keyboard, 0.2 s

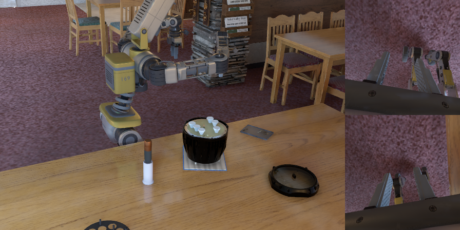R 278 763 2125, -1 100 2, 39 2 -92, 39. L 27 736 2351, -1 100 0, 35 0 -94, 46. Base. Camera 991, 1 44 90, 100 -2 0

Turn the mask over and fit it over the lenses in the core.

R> s1 L> d1 B -52 0 -0.2
